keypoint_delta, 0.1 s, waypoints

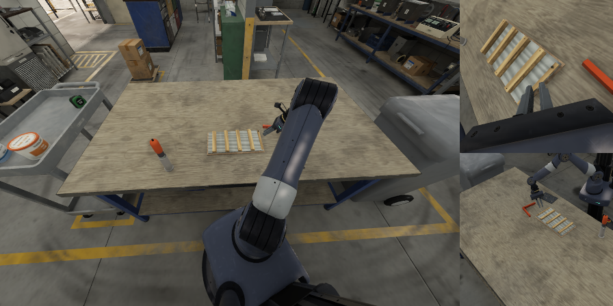R 202 619 615, -61 79 8, 40 23 89, 14. Base. Camera 688, 0 80 60, 100 0 0

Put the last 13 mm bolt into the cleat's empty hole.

R513500464483485526497495513 B500499500
